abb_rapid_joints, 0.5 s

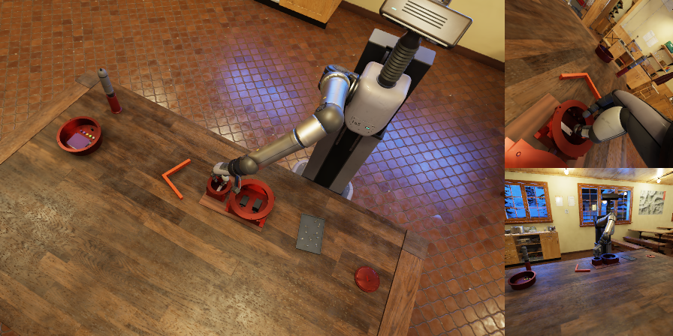R joints 113 -13 -37 90 2 -23 85, 514 -382 90, 7 -2 -100, 1 -100 2, 8, tips 13 24 105, 13 53 105, 5 37 61, -9 34 54. Torso joints 752. Base. Camera 1026 -94 1168, -50 -16 -85, -46 88 10
MoveAbsJ [112.8,-12.7,-37.4,89.6,2.4,-22.5,85.4], vmax, fine, tool0;
g_MoveTo 8.4;
Set_thumb [12.9,24.0,104.8];
Set_index [13.0,53.4,105.4];
Set_middle [4.9,36.7,61.2];
Set_ring [-8.6,34.0,54.4];
Set_torso [751.8];
Set_base [0.0,0.0,0.0];

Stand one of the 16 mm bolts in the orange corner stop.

MoveAbsJ [116.0,-13.0,-37.3,91.0,2.1,-23.9,84.0], vmax, fine, tool0;
g_MoveTo 8.1;
Set_thumb [13.2,23.8,105.2];
Set_index [12.9,53.8,105.4];
Set_middle [4.9,36.7,62.2];
Set_ring [-8.6,34.0,54.9];
Set_base [0.0,0.2,0.0];
